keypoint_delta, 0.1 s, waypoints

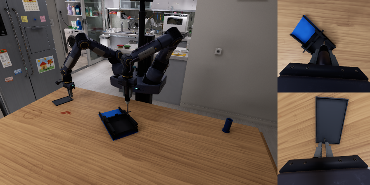R -579 683 1249, 0 100 0, -80 0 59, 11. L -59 490 917, 0 100 0, 92 0 -38, 32. Base. Camera 723, 1 46 89, 100 -3 0

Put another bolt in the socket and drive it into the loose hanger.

R500500501500499499499499499 L509501504492501506511501499 B500500500
